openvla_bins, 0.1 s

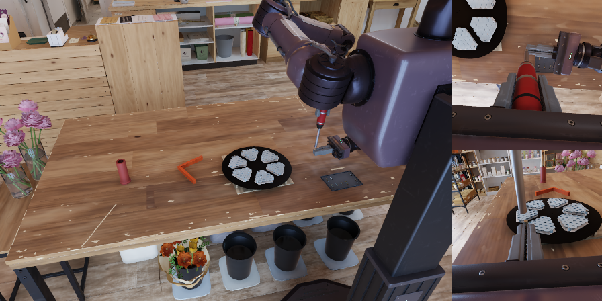R 383 6 1308, -97 22 -8, -20 -56 80, 2. L 373 -147 1195, 1 82 57, 98 -12 16, 29. Base. Camera 1644, -1 -82 -58

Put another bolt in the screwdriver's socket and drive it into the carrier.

128 128 128 128 128 128 0 128 130 129 128 128 128 1 128 128 128
